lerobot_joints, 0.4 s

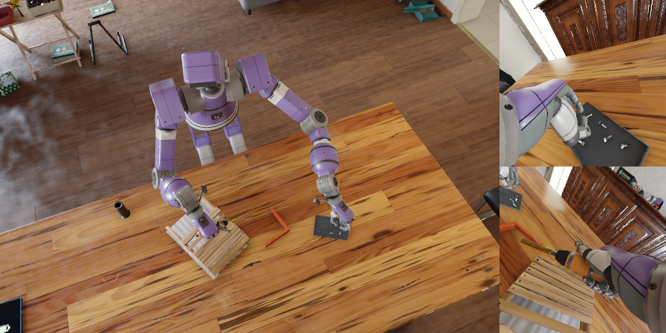R joints 56 23 -11 109 31 -93 -1, 551 -191 911, 2 -3 -100, 93 36 1, 0, tips 66 96 79, 21 31 75, 5 28 62, -11 27 54. L joints 74 41 -51 69 30 -54 67, 663 327 795, 14 -17 -98, -83 -56 -3, 1, tips 18 -35 107, 18 -59 108, 7 -43 74, -10 -40 66. Torso joints 418. Base. Camera 1222 -160 2397, -52 12 -84, 34 94 -7
{"right_j1.pos": 55.5, "right_j2.pos": 22.7, "right_j3.pos": -10.5, "right_j4.pos": 108.6, "right_j5.pos": 31.4, "right_j6.pos": -92.9, "right_j7.pos": -0.7, "right_grip.pos": 0, "right_thumb_x.pos": 65.7, "right_thumb_y.pos": 95.7, "right_thumb_z.pos": 78.6, "right_index_x.pos": 21.3, "right_index_y.pos": 31.3, "right_index_z.pos": 75.2, "right_middle_x.pos": 5.3, "right_middle_y.pos": 28.0, "right_middle_z.pos": 61.8, "right_ring_x.pos": -11.3, "right_ring_y.pos": 27.2, "right_ring_z.pos": 54.4, "left_j1.pos": 73.6, "left_j2.pos": 40.8, "left_j3.pos": -51.3, "left_j4.pos": 68.8, "left_j5.pos": 29.9, "left_j6.pos": -54.0, "left_j7.pos": 67.3, "left_grip.pos": 1, "left_thumb_x.pos": 18.0, "left_thumb_y.pos": -35.3, "left_thumb_z.pos": 106.8, "left_index_x.pos": 18.3, "left_index_y.pos": -59.0, "left_index_z.pos": 108.0, "left_middle_x.pos": 6.7, "left_middle_y.pos": -43.2, "left_middle_z.pos": 74.0, "left_ring_x.pos": -9.9, "left_ring_y.pos": -39.9, "left_ring_z.pos": 65.9, "t1.pos": 418.2, "forward.pos": 0.0, "left.pos": 0.0, "turn_left.pos": 0.0}

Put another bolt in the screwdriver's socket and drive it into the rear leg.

{"right_j1.pos": 61.9, "right_j2.pos": 12.6, "right_j3.pos": -18.9, "right_j4.pos": 98.9, "right_j5.pos": 24.0, "right_j6.pos": -101.7, "right_j7.pos": 11.7, "right_grip.pos": 0, "right_thumb_x.pos": 64.4, "right_thumb_y.pos": 95.5, "right_thumb_z.pos": 79.9, "right_index_x.pos": 20.9, "right_index_y.pos": 31.5, "right_index_z.pos": 69.4, "right_middle_x.pos": 5.7, "right_middle_y.pos": 30.2, "right_middle_z.pos": 59.1, "right_ring_x.pos": -11.5, "right_ring_y.pos": 29.7, "right_ring_z.pos": 50.2, "left_j1.pos": 75.4, "left_j2.pos": 38.8, "left_j3.pos": -52.5, "left_j4.pos": 61.8, "left_j5.pos": 30.2, "left_j6.pos": -53.4, "left_j7.pos": 68.5, "left_grip.pos": 0, "left_thumb_x.pos": 17.9, "left_thumb_y.pos": -35.4, "left_thumb_z.pos": 106.8, "left_index_x.pos": 18.3, "left_index_y.pos": -58.8, "left_index_z.pos": 107.9, "left_middle_x.pos": 6.7, "left_middle_y.pos": -43.3, "left_middle_z.pos": 74.1, "left_ring_x.pos": -9.9, "left_ring_y.pos": -39.9, "left_ring_z.pos": 65.7, "t1.pos": 418.1, "forward.pos": 0.0, "left.pos": 0.0, "turn_left.pos": 0.0}
